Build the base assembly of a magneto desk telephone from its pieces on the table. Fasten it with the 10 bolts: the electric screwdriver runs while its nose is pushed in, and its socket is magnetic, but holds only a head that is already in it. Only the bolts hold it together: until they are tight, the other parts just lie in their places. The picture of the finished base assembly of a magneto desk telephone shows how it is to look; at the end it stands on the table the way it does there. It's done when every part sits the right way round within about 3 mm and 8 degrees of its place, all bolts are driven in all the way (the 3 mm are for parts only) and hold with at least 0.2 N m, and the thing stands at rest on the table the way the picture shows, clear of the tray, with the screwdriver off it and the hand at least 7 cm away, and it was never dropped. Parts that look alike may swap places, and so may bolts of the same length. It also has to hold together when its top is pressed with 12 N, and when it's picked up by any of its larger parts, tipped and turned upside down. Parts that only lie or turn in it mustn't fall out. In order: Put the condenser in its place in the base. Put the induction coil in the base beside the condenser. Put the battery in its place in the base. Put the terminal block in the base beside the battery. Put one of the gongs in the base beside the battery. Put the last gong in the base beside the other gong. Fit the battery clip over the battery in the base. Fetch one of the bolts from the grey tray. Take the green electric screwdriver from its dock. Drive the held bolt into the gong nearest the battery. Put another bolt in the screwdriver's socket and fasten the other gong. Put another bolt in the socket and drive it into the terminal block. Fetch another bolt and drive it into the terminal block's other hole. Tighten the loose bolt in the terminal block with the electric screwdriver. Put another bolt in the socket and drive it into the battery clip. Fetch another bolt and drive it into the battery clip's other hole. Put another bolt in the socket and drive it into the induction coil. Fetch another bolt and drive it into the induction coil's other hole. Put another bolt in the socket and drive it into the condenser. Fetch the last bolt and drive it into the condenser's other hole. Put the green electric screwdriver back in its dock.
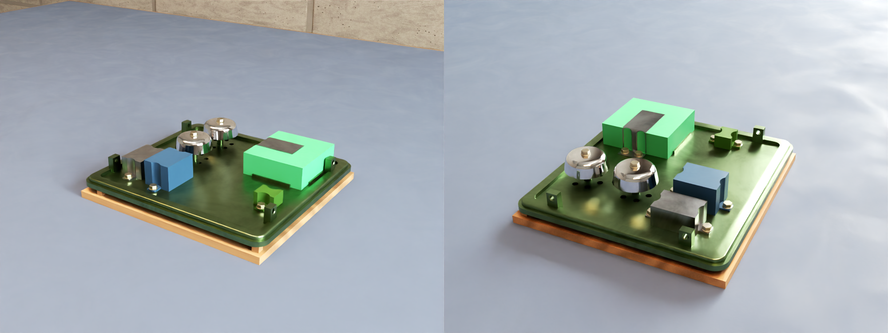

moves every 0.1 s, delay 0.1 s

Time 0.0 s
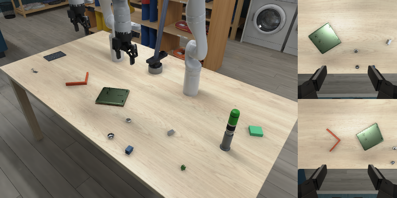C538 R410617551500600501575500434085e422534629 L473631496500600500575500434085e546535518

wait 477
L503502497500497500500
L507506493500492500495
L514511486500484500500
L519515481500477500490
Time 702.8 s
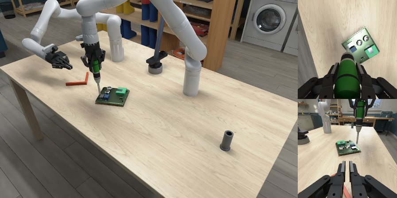C538 R379674558587524457455500410008e337614655 L430652514500600501572500570039e507552513

L500513500
R500500500 L499507501
hold
hold
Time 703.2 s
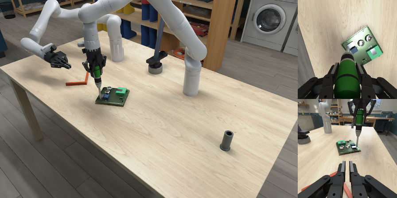C538 R377673559587523457456500410008e337614655 L431660514500600500571500570039e505553513

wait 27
L500499501
L500500501
L500500502
hold
L500499501
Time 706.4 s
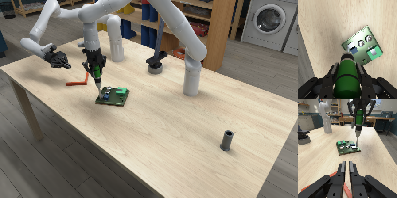C538 R377673559587523457456500410008e337614655 L431660514499600500571500570039e505553513

L500500501
hold
L500500500
L500500500
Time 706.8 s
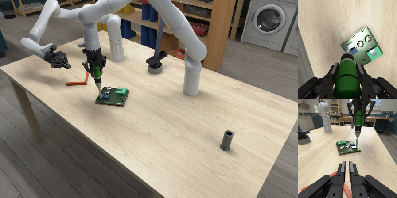C538 R377673559587523457456500410008e337614655 L431661515499600500572500570039e505553513

hold
L500500500
L500500500
L500501500
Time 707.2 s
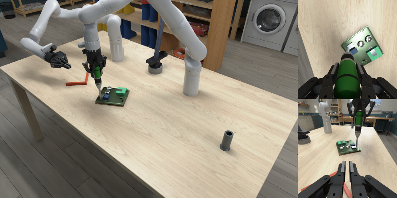C538 R377673559587523457456500410008e337614655 L431661515499600500572501570039e505553513

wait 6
L500499500
hold
hold
hold
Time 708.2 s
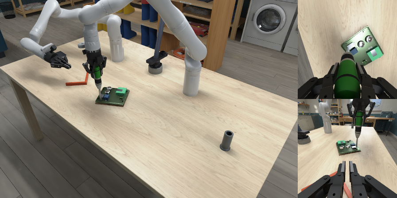C538 R377673559587523457456500410008e337614655 L431662515499600500571501570039e505554513

hold
hold
hold
hold
hold
hold
hold
hold
hold
hold
hold
hold
hold
hold
hold
hold
hold
hold
hold
hold
L500499500
L500500500
hold
L500501500
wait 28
L500503500
L500505499
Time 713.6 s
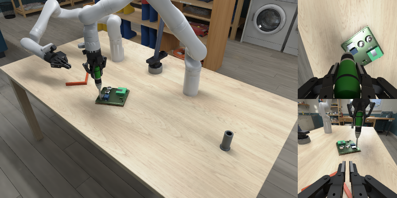C538 R377673559587523457456500410008e337614655 L431662515499600500571501570039e505554513

L501506499
hold
L500504500
L500504500
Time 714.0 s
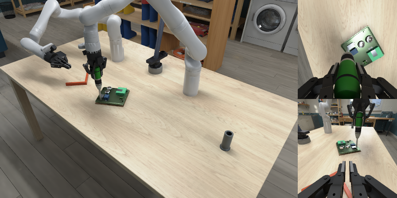C538 R377673559587523457456500410008e337614655 L431662515499600500571500570039e505554513

hold
hold
hold
hold
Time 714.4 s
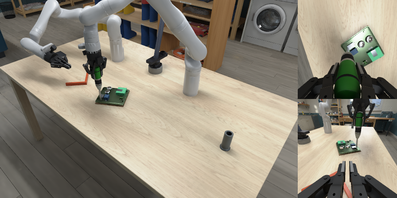C538 R377673559587523457456500410008e337614655 L431663515499600500571501570039e505554513

hold
hold
hold
L501505500
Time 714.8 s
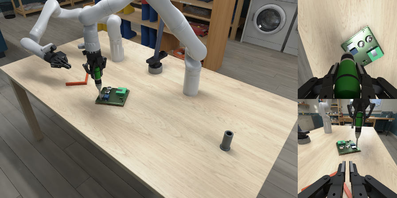C538 R377673559587523457456500410008e337614655 L431663515500600500572500570039e504554513

hold
hold
hold
hold
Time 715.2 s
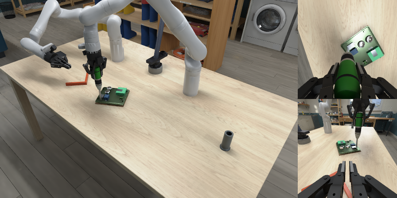C538 R377673559587523457456500410008e337614655 L431663515499600500571501570039e504554513

hold
hold
hold
hold
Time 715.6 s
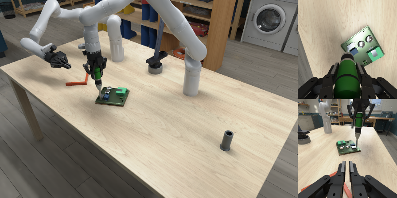C538 R377673559587523457456500410008e337614655 L431663515499600500571501570039e504554513

L500504499
hold
L500504500
hold
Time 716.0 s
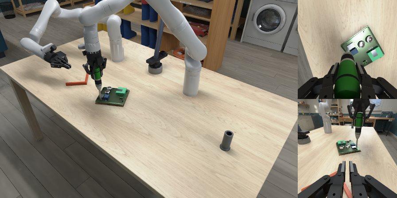C538 R377673559587523457456500410008e337614655 L431663514500600500571500570039e504554513

L501504500
hold
hold
hold
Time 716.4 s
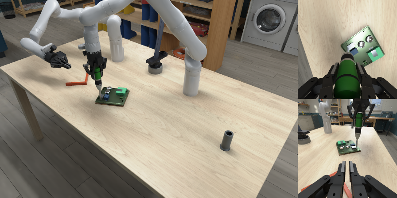C538 R377673559587523457456500410008e337614655 L431663515499600500571501570039e504554513

hold
hold
hold
hold
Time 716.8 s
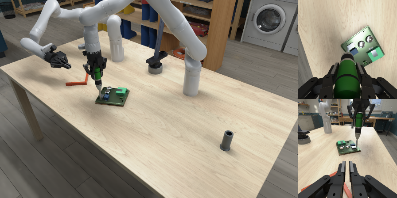C538 R377673559587523457456500410008e337614655 L431663515499600500571501570039e504554513

L500502500
L500501500
L500500500
L500500500
hold
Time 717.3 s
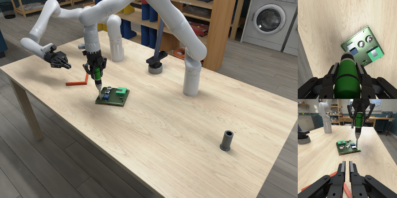C538 R377673559587523457456500410008e337614655 L431663515499600500571500570039e504554513

hold
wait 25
L500501500500499500500
L500500500500497500500
L500499500500496500500
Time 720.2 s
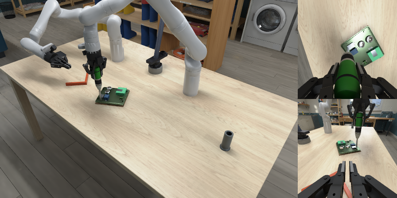C538 R377673559587523457456500410008e337614655 L431663514499600500571500571039e504554513

hold
L500498500
hold
L500496500
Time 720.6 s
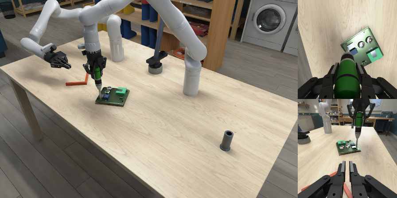C538 R377673559587523457456500410008e337614655 L431663515499600500569501573039e504554513

L500495500
L500492500
L500489500
L500487500
L500485500
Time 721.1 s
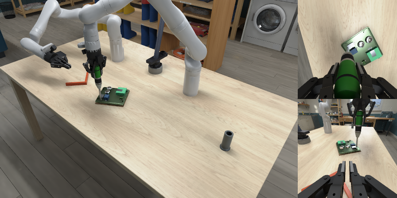C538 R377673559587523457456500410008e337614655 L431661514499600500569501573039e505553513

L499483500
L500483500
L500487500
hold
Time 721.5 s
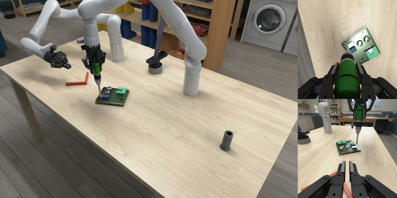C538 R377673559587523457456500410008e337614655 L431654515499600500569500573039e507552514

hold
hold
hold
hold
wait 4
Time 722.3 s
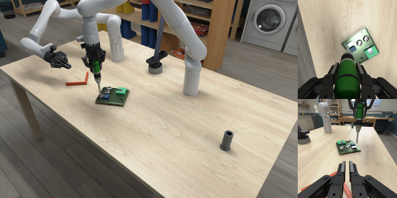C538 R377673559587523457456500410008e337614655 L431653514499600500569500573039e507552514

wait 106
L501498500
L506497497
L514496492500499500500
L525496486
L534495482500499500500
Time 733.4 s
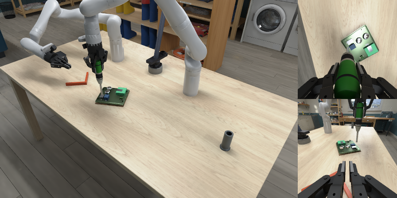C538 R377673559587523457456500410008e337614655 L435652512499600500568501573039e509550514

L542494478500498500500
L546492475500498500500
L548493474500498500500
L548492475500498499500
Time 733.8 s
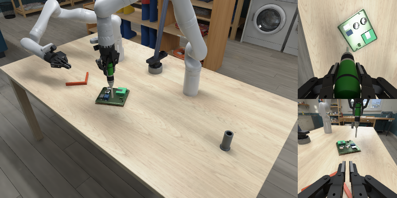C538 R377673559587523457456500410008e337615655 L450651504499600500567501575039e524543513

L548492475500498499500
L548491475500498499500
L547492474500498500500
L547492474500498500500
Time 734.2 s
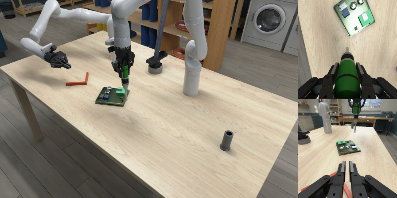C538 R377673559587523457456500410008e337615655 L473647492499600500564501576039e540537515

L547492474500497499500
L547492474
L547492474500498499500
L548492473500497500500
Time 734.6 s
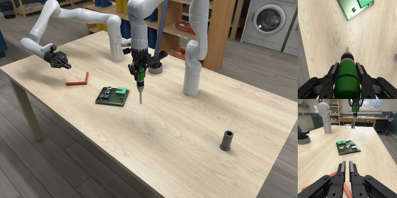C538 R377673559587523457456500410008e337615655 L493645481499600500562501578039e552533520

L548492474
L548493475500498499500
L548493475500498499500
L547493475500498499500
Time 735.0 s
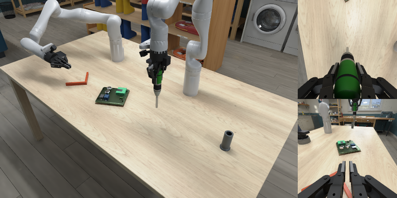C538 R377673559587523457456500410008e337615655 L513642470499600500560500580039e560532526

L546492475500498500500
L546492474500497499500
L547493474
L546494473500498499500
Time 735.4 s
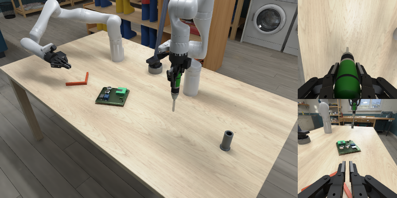C538 R377673559587523457456500410008e337615655 L533639460499600500557500582039e563532527

L547493473500498500500
L547493474500498500500
L547493474499498500500
L546494474500498499500
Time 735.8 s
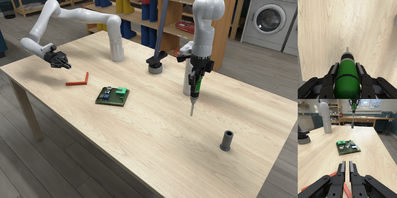C538 R377673559587523457456500410008e337614655 L552636448499600500555500584039e564532523

L547493474500497499500
L547494473
L548497474499498500500
L547501474
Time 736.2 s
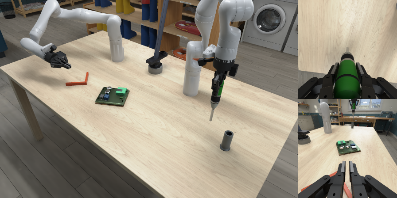C538 R377673559587523457456500410008e337614655 L572634437499600500552500585039e566534514

L542508477
L534515480
L520525488
L508532496
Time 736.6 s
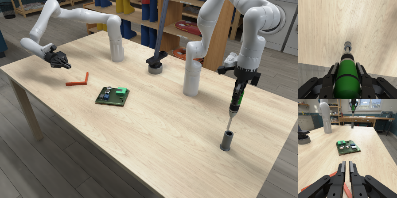C538 R377673559587523457456500410008e337614655 L587638429499600500552501586039e571538503

L500535500
L500534500
L499531501
L500527502
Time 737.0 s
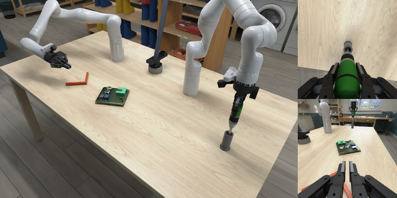C538 R377673559587523457456500410008e337614655 L589652427499600500552501586039e572540497

L500518501
L500511500
L499505500
hold
